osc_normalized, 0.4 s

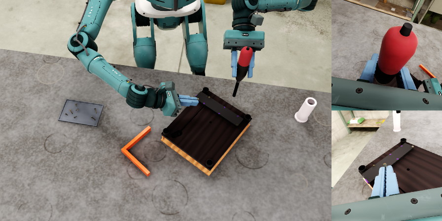R 544 21 875, -9 91 -40, 99 13 7, 2. L 589 141 1068, 86 -14 -49, -16 -99 0, 34. Base. Camera 1181 -144 1830, -54 6 -84, 10 100 0

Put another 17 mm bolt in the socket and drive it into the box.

[0.074, 0.520, 0.098, 0.378, 0.120, -0.140, 1.00, -0.065, -0.027, -0.070, 0.002, -0.001, -0.017, 0.82, 0.000, 0.000, 0.000]
